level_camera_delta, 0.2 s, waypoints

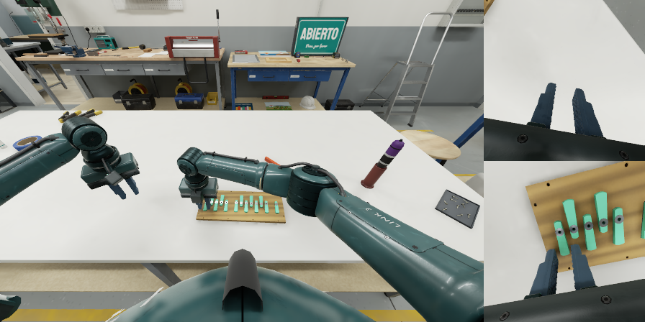R -132 510 333, 1 100 0, 100 -1 -3, 19. L -339 406 310, -1 100 1, -86 0 -50, 24. Base. Head 0 42. Camera 548, 0 67 74, 100 0 0

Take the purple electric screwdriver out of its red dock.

R500479500501501501500 L500500500 B500500500
